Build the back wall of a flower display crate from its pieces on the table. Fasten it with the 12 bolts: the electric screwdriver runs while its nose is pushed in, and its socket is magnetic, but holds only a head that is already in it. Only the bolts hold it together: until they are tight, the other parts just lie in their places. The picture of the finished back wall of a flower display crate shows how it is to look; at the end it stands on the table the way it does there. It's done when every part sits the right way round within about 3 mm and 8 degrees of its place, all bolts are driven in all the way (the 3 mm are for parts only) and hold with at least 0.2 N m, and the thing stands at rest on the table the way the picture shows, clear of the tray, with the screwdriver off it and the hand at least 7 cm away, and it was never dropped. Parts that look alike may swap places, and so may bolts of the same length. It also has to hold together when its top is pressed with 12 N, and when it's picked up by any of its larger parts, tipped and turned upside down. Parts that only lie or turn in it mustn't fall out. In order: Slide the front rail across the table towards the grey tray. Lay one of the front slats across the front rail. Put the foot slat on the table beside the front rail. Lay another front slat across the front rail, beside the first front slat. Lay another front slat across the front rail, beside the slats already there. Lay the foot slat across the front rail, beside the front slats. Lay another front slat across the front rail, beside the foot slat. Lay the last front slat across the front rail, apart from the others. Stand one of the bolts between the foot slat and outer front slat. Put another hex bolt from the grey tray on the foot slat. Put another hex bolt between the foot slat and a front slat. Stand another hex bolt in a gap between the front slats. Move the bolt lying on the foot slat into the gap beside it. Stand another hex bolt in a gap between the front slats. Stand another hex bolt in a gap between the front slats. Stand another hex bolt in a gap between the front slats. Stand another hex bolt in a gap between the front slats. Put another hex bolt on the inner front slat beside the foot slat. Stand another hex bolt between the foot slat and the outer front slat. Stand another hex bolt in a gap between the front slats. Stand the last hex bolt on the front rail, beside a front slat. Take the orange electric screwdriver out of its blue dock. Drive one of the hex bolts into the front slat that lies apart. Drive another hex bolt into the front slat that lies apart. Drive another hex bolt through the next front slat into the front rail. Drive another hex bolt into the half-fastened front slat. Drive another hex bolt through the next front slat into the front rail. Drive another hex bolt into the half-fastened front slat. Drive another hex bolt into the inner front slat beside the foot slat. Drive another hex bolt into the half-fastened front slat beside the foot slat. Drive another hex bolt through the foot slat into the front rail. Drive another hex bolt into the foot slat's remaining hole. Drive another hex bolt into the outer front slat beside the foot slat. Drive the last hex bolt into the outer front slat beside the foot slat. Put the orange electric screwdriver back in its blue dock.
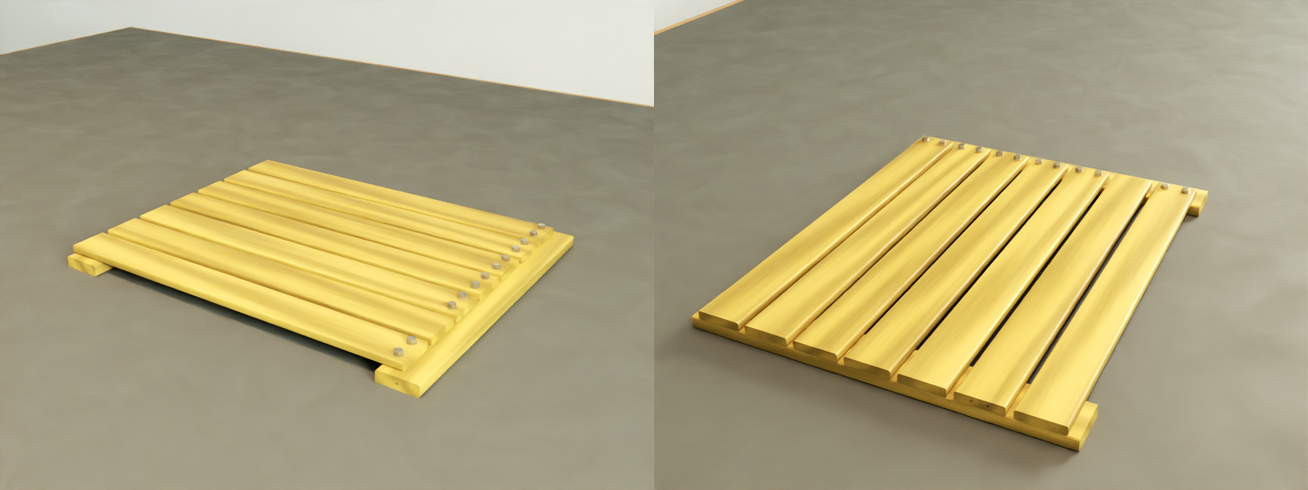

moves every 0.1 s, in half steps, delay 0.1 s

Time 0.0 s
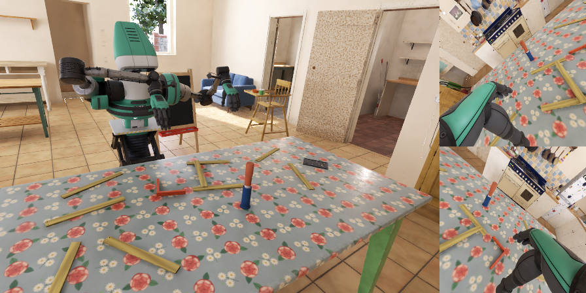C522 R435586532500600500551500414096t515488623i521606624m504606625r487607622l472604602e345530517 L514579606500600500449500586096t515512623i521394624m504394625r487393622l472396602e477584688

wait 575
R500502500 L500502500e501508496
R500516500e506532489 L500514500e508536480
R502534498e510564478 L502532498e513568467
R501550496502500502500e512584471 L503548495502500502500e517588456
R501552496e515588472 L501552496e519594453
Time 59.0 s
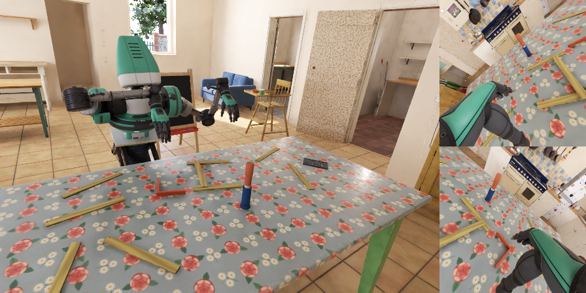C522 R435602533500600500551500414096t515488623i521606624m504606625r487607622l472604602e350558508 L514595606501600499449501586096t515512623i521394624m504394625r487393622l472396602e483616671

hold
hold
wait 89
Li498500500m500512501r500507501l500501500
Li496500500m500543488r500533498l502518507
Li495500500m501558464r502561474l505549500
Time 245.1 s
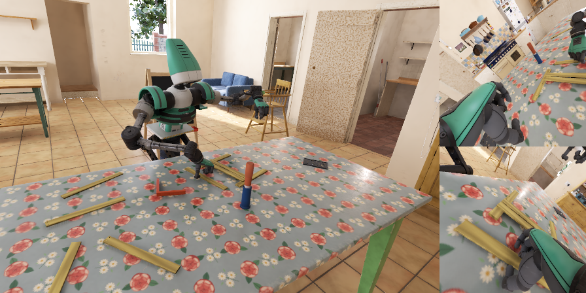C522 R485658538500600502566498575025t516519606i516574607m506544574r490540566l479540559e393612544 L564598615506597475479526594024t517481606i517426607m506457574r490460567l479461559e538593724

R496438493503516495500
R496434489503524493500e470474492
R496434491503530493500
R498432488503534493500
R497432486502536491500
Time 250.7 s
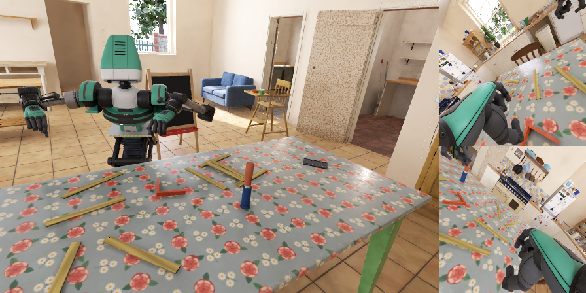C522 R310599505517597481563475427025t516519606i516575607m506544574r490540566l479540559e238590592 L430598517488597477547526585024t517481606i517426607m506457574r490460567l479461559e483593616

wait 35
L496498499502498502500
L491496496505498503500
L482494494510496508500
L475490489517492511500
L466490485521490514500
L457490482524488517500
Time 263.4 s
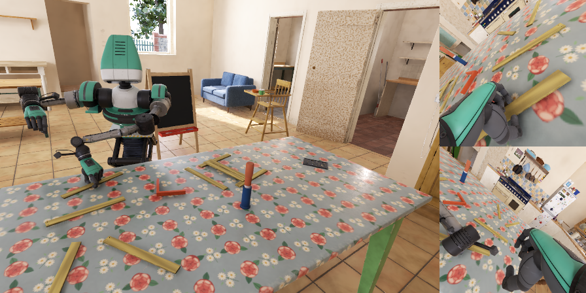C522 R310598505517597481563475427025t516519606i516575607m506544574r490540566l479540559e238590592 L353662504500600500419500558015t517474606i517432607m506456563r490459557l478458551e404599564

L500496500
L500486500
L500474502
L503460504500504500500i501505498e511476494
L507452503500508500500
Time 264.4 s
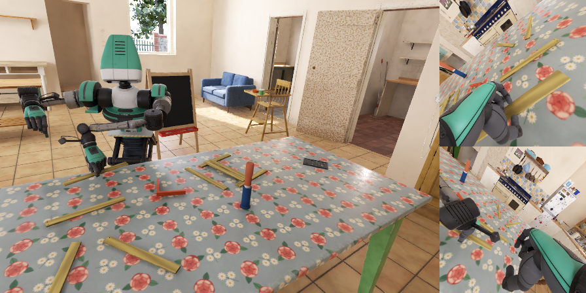C522 R310599505517597481563475427025t516519606i516575607m506544574r490540566l479540559e238590592 L360646506500600500431500572015t517474606i517433607m506455563r490457556l478458551e416591562

L547460511500538500500e584470511
L546462513502538500500
L544462513502536502500
L544460513500536502500
L544460515500536500500
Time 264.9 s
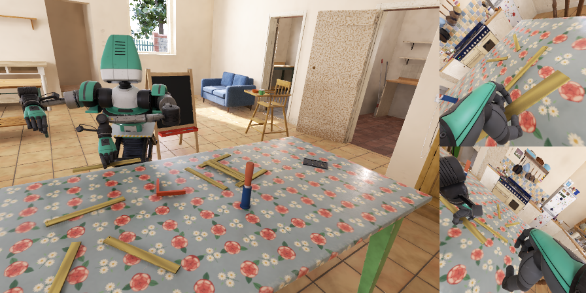C522 R310599505517597481563475427025t516519606i516575607m506544574r490540566l479540559e238590592 L370636508500600500456500590015t517474606i517433607m506455563r490457556l478458551e438585566

L544460515500538500500
L542462514500538500500
L542462514500536500500e562482540
L543462511502536500500
L543460511502536502500
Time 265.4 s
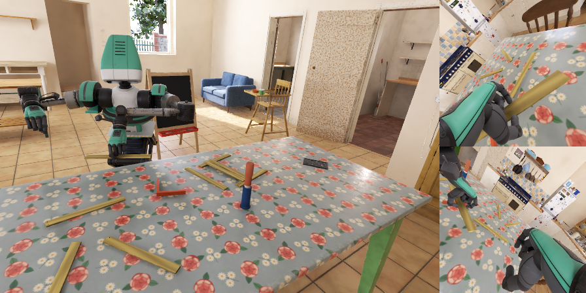C522 R310599505517597481563475427025t516519606i516575607m506544574r490540566l479540559e238590592 L383625513500600499493501600015t517474606i517433607m506455563r490457556l478458551e457581576

L544460513500536502500
L545460511500538500500
L545462509500538500500
L545462509500536500500
L543464511500536502500
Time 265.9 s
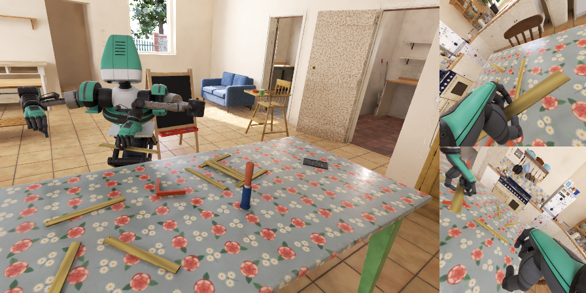C522 R310598505517597481563475427025t516519606i516575607m506544574r490540566l479540559e238590592 L394615515500600500524500597015t517474606i517433607m506455563r490457556l478458551e469579588

L544462513500538502500e527490539
L544462513502538500500
L544460513500536500500t499495498
L543462511500536500500
L545462511500538500500
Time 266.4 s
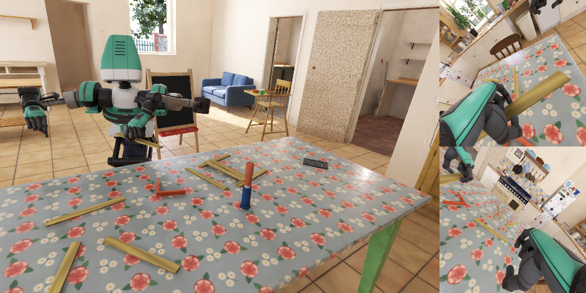C522 R310599505517597481563475427025t516519606i516575607m506544574r490540566l479540559e238590592 L407604519499600499558501582015t517474606i517433607m506455563r490457556l478458551e476577598

L543462511500536500500
L537466509502532500500
L530472506502526500500
L519480504500518500500
L513488503500512500500
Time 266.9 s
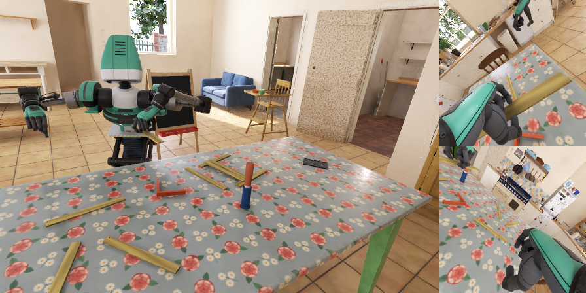C522 R310599505517597481563475427025t516519606i516575607m506544574r490540566l479540559e238590592 L416596521499600500578501563015t516474606i517433607m506455563r490457556l478458551e478577601

L507494503
hold
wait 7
Lt501495498
hold
hold
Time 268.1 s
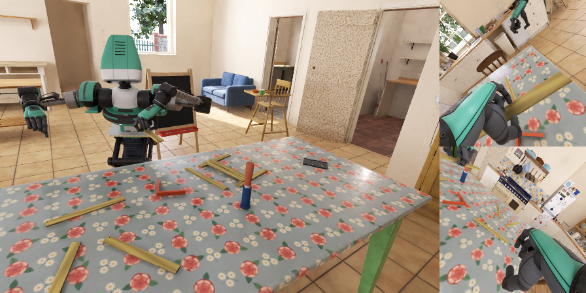C522 R310599505517597481563475427025t516519606i516575607m506544574r490540566l479540559e238590592 L418595522499600500581500559015t516474606i517433607m506455563r490457556l478458551e478577601

Lt500495498
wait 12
B500501501
B501504507
B503511518
B504520530
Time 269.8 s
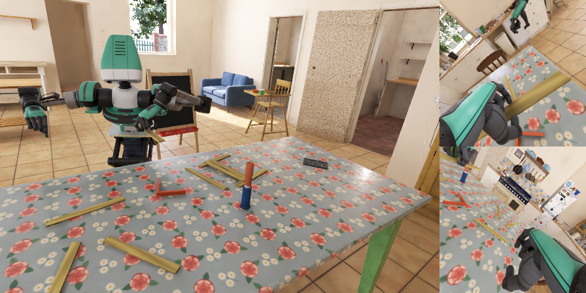C522 R312599505517597481564475427025t516519606i516575607m506544574r490540566l479540559e239590591 L419594522499600500580500559015t517474606i517433607m506455563r490457556l478458551e479577602

B505528541
B506534551
B507540560
B507545568
B508548573
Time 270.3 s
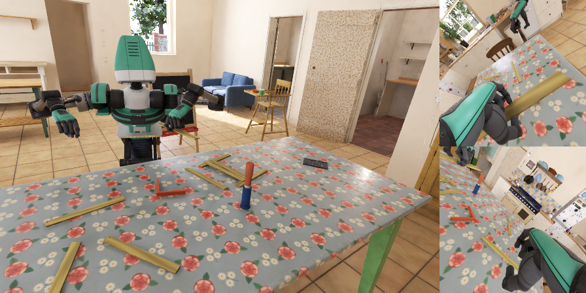C522 R352599498520597485575475439025t516519606i516575607m506544574r490540566l479540559e265590572 L455595533499600500570500572015t517474606i517433607m506455563r490457556l478458551e501577622

B508551577
B508552579
B508552578
B508550575
B508547571
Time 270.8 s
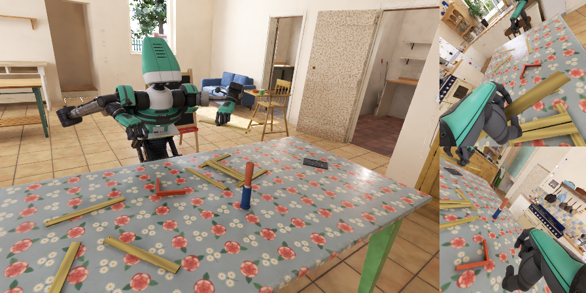C522 R422599504523597491589475462025t516519606i516575607m506544574r490540566l479540559e318590550 L511595566499600500547501588015t517474606i517433607m506455563r490457556l478458551e530577664

B507542565
B506537556
B506531547
B505524536
B503516525
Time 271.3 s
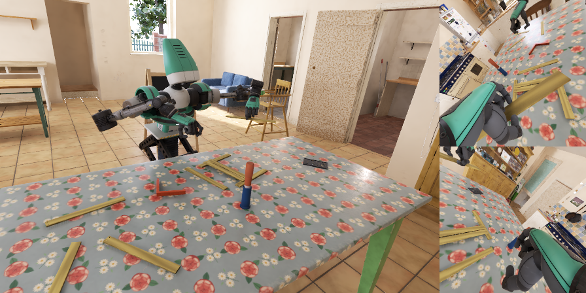C522 R474598522525597496595475483025t516519606i516575607m506544574r490540566l479540559e363590543 L547595603499600499525501597015t517474606i517433607m506455563r490457556l478458551e543577702

B502508512
hold
hold
hold
hold
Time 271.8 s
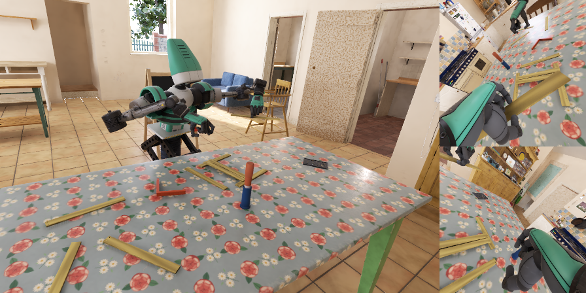C522 R484599527525597497596475488025t516519606i516575607m506544574r490540566l479540559e372590543 L553595611499600500521501598015t517474606i517433607m506455563r490457556l478458551e545577710

hold
hold
hold
hold
hold
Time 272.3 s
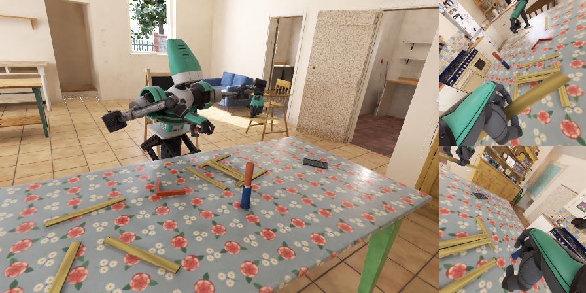C522 R484599527525597497596475487025t516519606i516575607m506544574r490540566l479540559e372590543 L553595611499600500521500598015t517474606i517433607m506455563r490457556l478458551e545577710

Li501506497
Lt499495498
hold
hold
hold
L495504497500502500500
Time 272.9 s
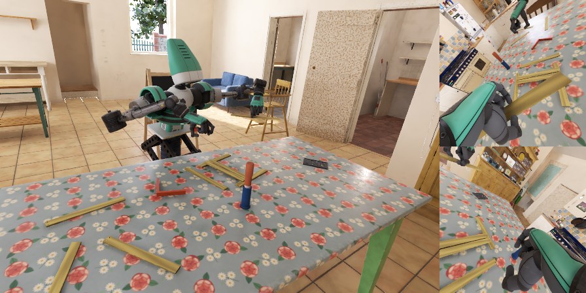C522 R484599527525597497596475487025t516519606i516575607m506544574r490540566l479540559e372590543 L553595611499600500521500598015t516474606i517433607m506455563r490457556l478458551e545577710

L490514490498504500500
L481528477496508503500
L475542467495514503500
L466556456493518504500
L460568447493520506500
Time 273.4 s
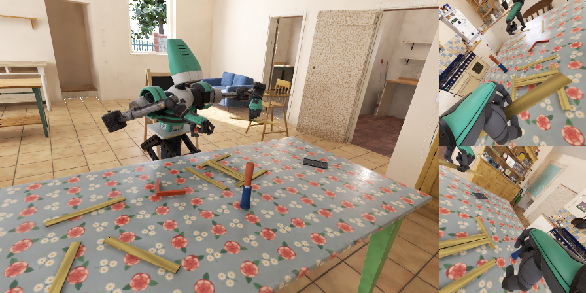C522 R484599527525597497596475487025t516519606i516575607m506544574r490540566l479540559e372590543 L549600606498600498527503596015t516474606i517433607m506455563r490457556l478458551e546579708

L455572442493522506500
L451570443491522506500e504530458
L452572445491522506500t501495499
L452574445491522506500
L454574444491522504500i501506498
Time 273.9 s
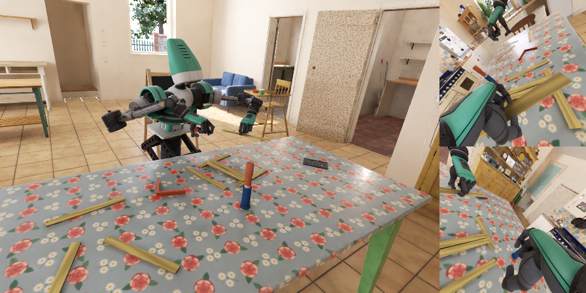C522 R484598527525597497596475487025t516519606i516575607m506544574r490540566l479540559e372590543 L537619591491599492545511588015t516474606i517433607m506455563r490457556l478458551e547587697

L454572444491522504500t500495498
L456572446491522506500e490538445
L458570447491520506500
L464566454493516504500
L470564463493514504500
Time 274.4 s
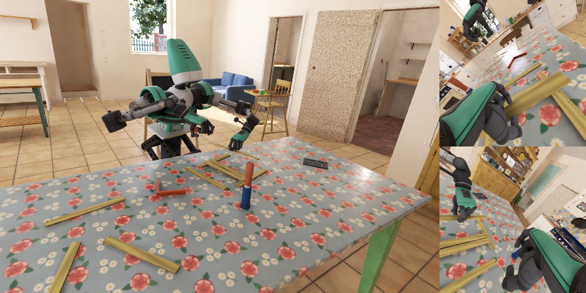C522 R484599527525597497596475487025t516519606i516575607m506544574r490540566l479540559e372591543 L525639576484598487561520576015t517474607i518433607m506455563r490457556l478458551e545599682

L481556475494510501500
L489546486
L494530493498502500500
L498520498
L498508500500500500500
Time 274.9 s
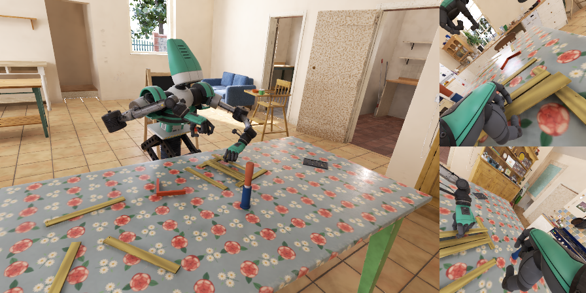C522 R484599527525597497596475487025t516519606i516575607m506544574r490540566l479540559e372590543 L520653569481597485567524570015t517474607i518433607m506455563r490457556l478458551e540607674

hold
hold
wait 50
Li501505498
hold
hold
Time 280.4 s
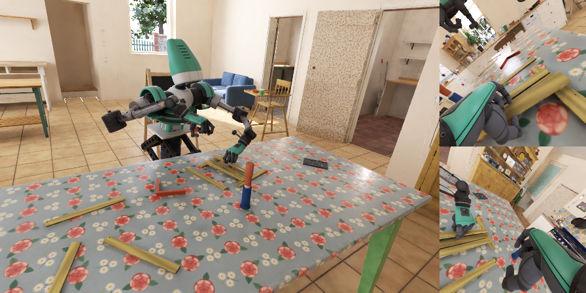C522 R484599527525597497596475487025t516519606i516575607m506544574r490540566l479540559e372590543 L520654569481597485567524570015t517474607i518433607m506455563r490457556l478458551e540607674

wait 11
Lt501495498
hold
hold
hold
hold
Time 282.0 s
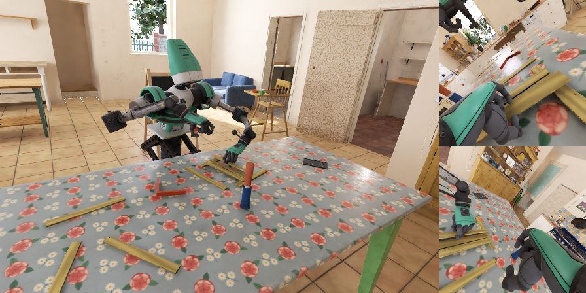C522 R484599527525597497596475487025t516519606i516575607m506544574r490540566l479540559e372590543 L520654569481597485567524570015t517474606i518433607m506455563r490457556l478458551e540607674

hold
L502502502
L507506503500498500500t500495498
L509510506498496500500
L512512508498496500500
L507512505
L504510501500498500500
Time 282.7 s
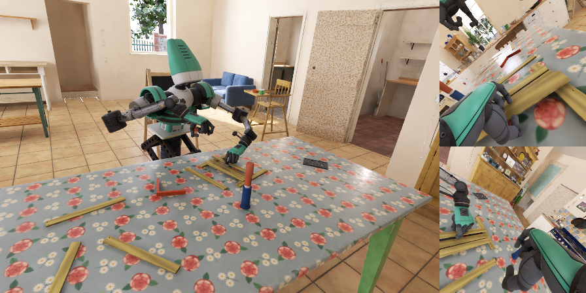C522 R484599527525597497596475487025t516519606i516575607m506544574r490540566l479540559e372590543 L522656570481597484566524571015t517474606i518433607m506455563r490457556l478458551e540608676

L500508502
hold
hold
L500500500
hold
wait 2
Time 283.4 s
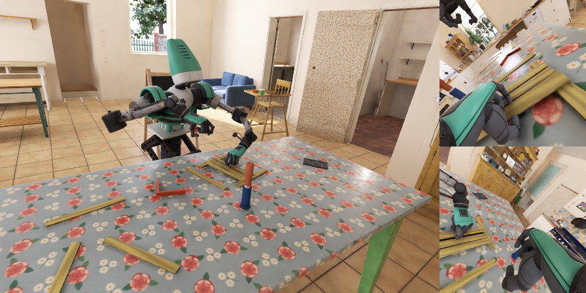C522 R484599527525597497596475487025t516519606i516575607m506544574r490540566l479540559e372590543 L522658571481597484565524572015t517474606i518433607m506455563r490457556l478458551e540609676

hold
hold
hold
hold
hold
hold
hold
hold
hold
hold
Lt499495498
hold
hold
Lt500495498
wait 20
Lt501495498
hold
hold
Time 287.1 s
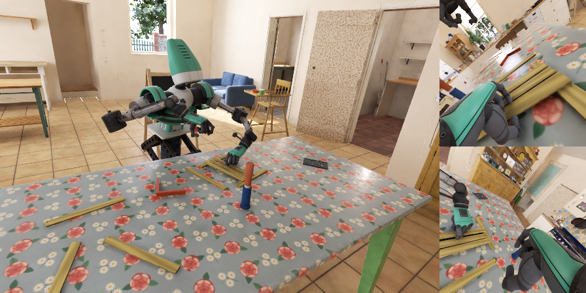C522 R484599527525597497596475487025t516519606i516575607m506544574r490540566l479540559e372590543 L522658571481597484565524572015t517474606i518433607m506455563r490457556l478458551e540609676

hold
Lt500495498
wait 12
L500496500
Le502492500
hold
L502498502
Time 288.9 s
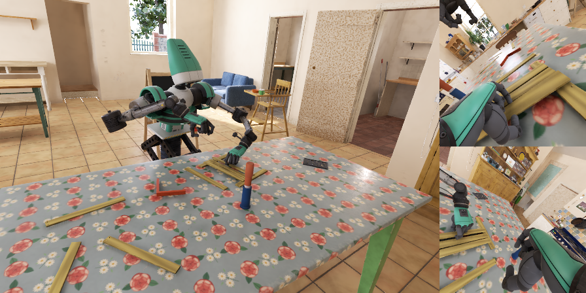C522 R484598527525597497596475487025t516519606i516575607m506544574r490540566l479540559e372590543 L522658571481597484565524572015t517474606i518433607m506455563r490457556l478458551e540609676

L502502502
L502504502
hold
L498500500
hold
hold
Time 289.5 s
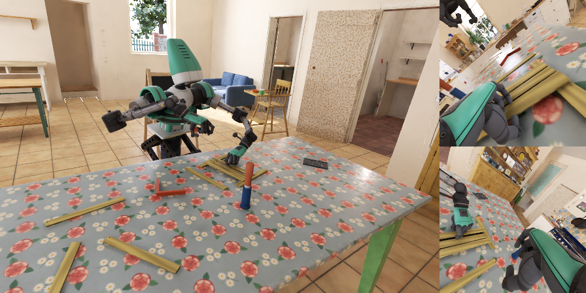C522 R484599527525597497596475487025t516519606i516575607m506544574r490540566l479540559e372590543 L522658571481597484565524572015t517474606i518433607m506455563r490457556l478458551e540608676

hold
hold
hold
L500500500
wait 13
Lt499496499
hold
hold
Li501506497
hold
hold
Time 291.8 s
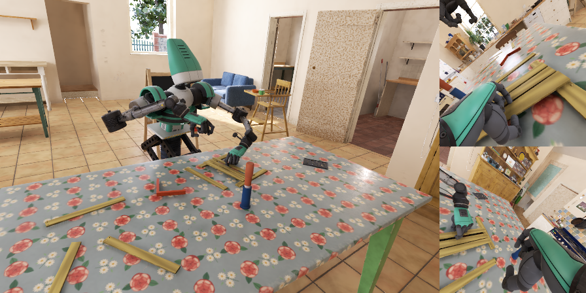C522 R484599527525597497596475487025t516519606i516575607m506544574r490540566l479540559e372590543 L522658571481597484565524572015t517473606i518433607m506455563r490457556l478458551e540608676

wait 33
Lt500496499
hold
Lt500498500i500503499
Lt499500500i500501500
Lt500501500i500499500
L500498500t500502500i500498500
Lt500503500i500497500
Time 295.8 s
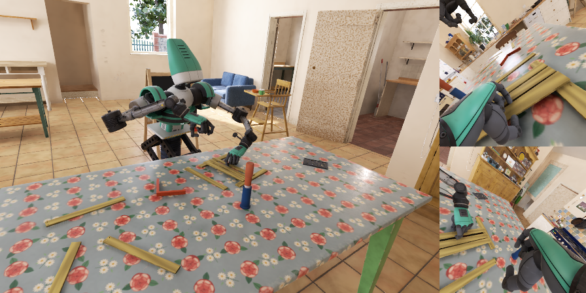C522 R484599527525597497596475487025t516519606i516575607m506544574r490540566l479540559e372590543 L522658571481597484565524572015t517474606i518432608m506455563r490457556l478458551e540608676

L498496498t500504500i500497500m500500501
L495496497t499505500i499495500m500501505r500501502l500501501
L495496495m500501506r500502506l501502505
L495498495m500500506r500501504l500502504
Lt500501500m500500506r500503504l501502504
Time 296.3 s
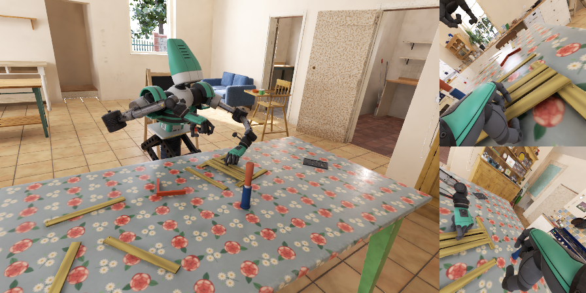C522 R484599527525597497596475487025t516519606i516575607m506544574r490540566l479540559e372590543 L522658570481597484565524572024t516480606i517426607m506456567r490458558l478459552e540608675

L498500498m500501505r500502504l501502503
L498498498m500501504l501501503
L498498498l500500502
L498498498r500499502
L498500498l500499501
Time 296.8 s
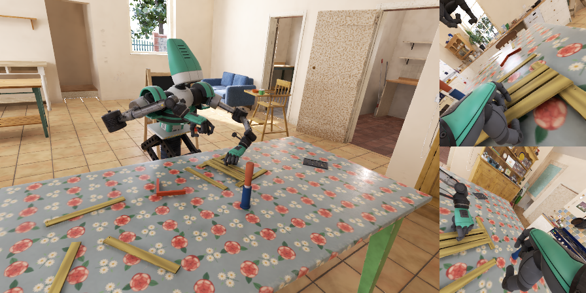C522 R484599527525597497596475487025t516519606i516575607m506544574r490540566l479540559e372590543 L521658570481597484565524572025t516481606i517426607m506457574r490461564l479462558e540608675

hold
L498500498l500499501
Ll500500501
hold
hold
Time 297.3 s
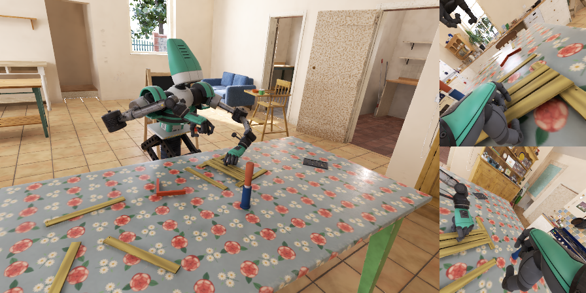C522 R484599527525597497596475487025t516519606i516575607m506544574r490540566l479540559e372590543 L521658569481597484565524572025t516481606i517426607m506457574r490460566l479461559e540608674

L498498498
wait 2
L498500498
L500500500
L505498505
L508496507
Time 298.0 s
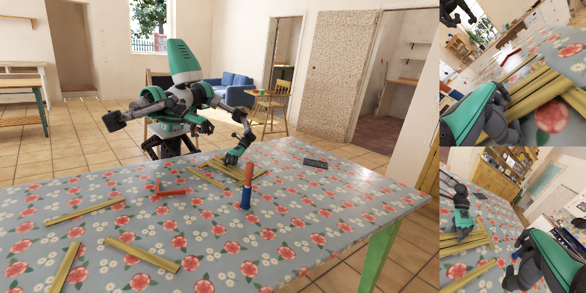C522 R484599527525597497596475487025t516519606i516575607m506544574r490540566l479540559e372590543 L520658569481597484565524572025t516481606i517426607m506457574r490460566l479461560e540608674

L503492505
L501482504
L502468502
L502456500
L500446500e511474502
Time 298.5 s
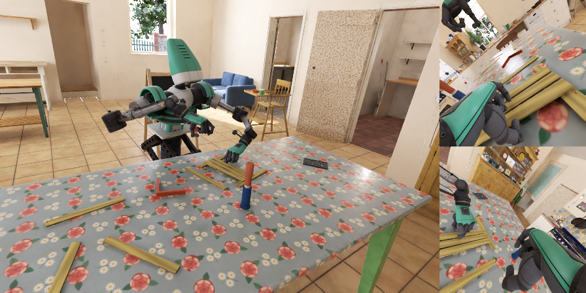C522 R484599527525597497596475487025t516519606i516575607m506544574r490540566l479540559e372590543 L521653570482597484565524572025t516481606i517426607m506457574r490460566l479461560e541607675

L500448500
L500462500
L500478500
L500490500
hold
